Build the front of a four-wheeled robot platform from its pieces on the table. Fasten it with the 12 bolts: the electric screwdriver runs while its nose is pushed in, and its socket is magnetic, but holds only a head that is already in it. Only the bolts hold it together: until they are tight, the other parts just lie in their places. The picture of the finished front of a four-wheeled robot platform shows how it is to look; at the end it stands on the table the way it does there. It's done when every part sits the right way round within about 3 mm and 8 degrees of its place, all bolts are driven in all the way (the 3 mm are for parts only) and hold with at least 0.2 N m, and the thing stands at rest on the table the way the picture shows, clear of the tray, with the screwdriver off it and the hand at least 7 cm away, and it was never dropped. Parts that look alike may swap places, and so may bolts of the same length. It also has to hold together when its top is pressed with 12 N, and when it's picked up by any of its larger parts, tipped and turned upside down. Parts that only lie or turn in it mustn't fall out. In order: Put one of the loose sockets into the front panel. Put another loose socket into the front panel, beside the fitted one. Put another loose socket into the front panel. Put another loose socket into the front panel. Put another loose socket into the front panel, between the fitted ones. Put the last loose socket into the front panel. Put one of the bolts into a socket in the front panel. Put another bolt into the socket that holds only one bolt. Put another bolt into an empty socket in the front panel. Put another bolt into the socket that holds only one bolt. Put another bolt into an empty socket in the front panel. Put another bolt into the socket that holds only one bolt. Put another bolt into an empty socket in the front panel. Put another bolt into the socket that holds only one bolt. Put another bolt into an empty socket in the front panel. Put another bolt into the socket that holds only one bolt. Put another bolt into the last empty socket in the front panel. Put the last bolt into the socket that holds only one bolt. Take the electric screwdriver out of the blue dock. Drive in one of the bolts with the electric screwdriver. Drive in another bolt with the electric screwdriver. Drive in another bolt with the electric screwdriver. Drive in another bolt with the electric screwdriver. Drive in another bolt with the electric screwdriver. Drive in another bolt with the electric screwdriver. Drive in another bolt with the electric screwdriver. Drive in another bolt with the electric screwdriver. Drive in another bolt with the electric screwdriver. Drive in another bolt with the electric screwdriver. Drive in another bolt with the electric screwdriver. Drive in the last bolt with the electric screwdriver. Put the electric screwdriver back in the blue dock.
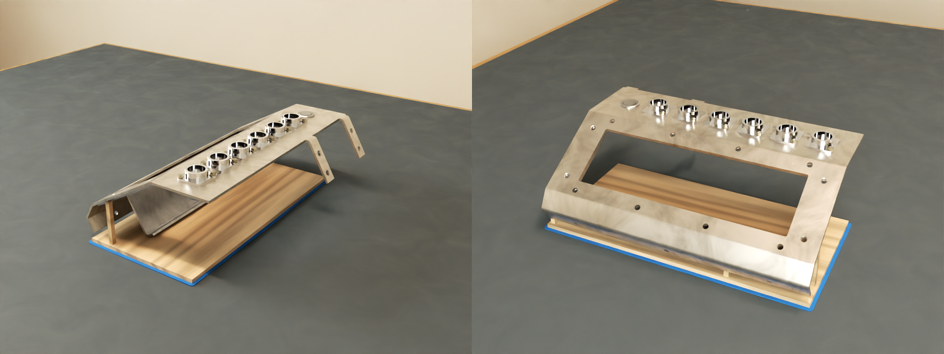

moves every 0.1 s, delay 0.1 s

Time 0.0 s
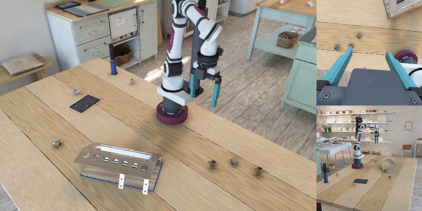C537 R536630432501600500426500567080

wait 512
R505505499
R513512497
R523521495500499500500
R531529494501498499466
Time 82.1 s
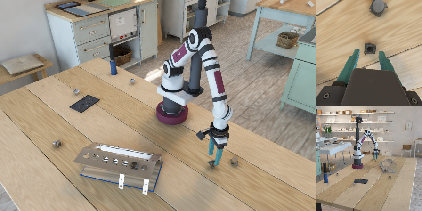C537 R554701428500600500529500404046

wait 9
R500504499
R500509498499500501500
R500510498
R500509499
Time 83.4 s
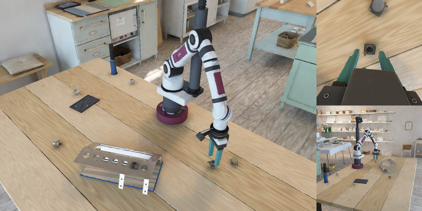C537 R554703427499600499529500404046

R500507500
R500505500
R501503500
R501502500
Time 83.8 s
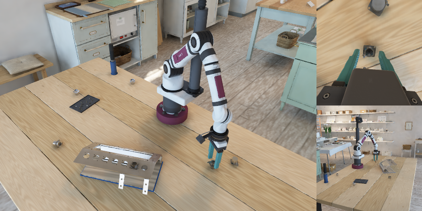C537 R554706427499600499529499404046

R500501500
hold
hold
R500500500500500500470
hold
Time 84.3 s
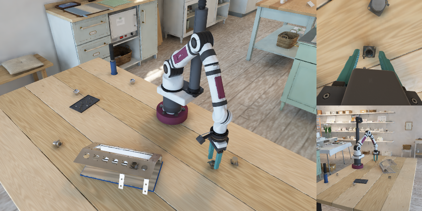C537 R554706427499600499529499404046

hold
hold
hold
hold
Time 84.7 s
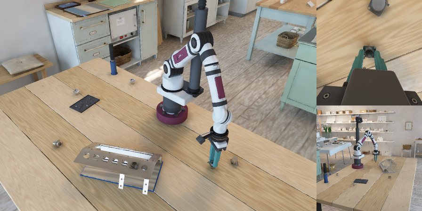C537 R554706427499600499529499404024

hold
R500500500500500500490
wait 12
R500498500
R499488499
R497477498499503499500
R489469495497511498500
R481467493496519497500
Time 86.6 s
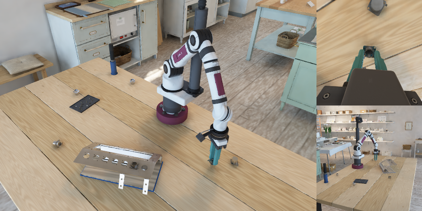C537 R553700426500600498526498403024

R477471491496526497500
R478477490497531497500
R478480491497533497500
R478482493497533497500
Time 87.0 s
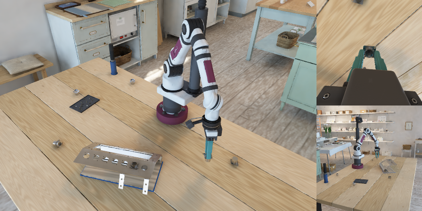C537 R544689422504600492487492401024

R477485495498533496500
R476486494498533496500
R475487495498533496500
R474489496499533496500
